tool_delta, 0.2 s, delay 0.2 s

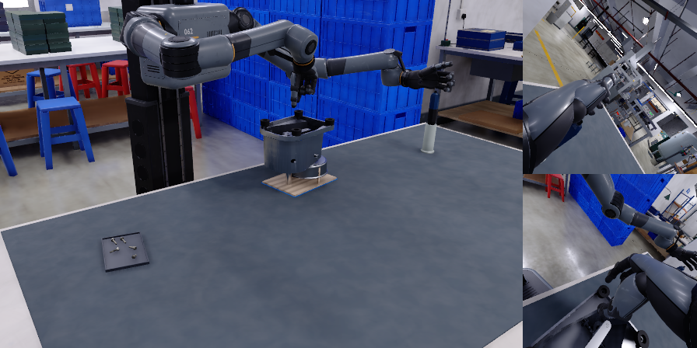R 112 370 1468, -13 99 3, 41 2 91, 27, tips 17 17 124, 26 76 125, 6 44 74, -13 40 66. L 606 345 1636, 7 0 -100, -100 0 -7, 0, tips 67 -95 79, 27 -81 105, 6 -85 111, -16 -79 106. Base. Camera 613, 0 39 92, 100 0 0

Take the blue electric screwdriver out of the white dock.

R512405496503502511499t501500500i500500500m500500500r500500500 L449510503t500500500i500500500m500500500r500500500 B500500500
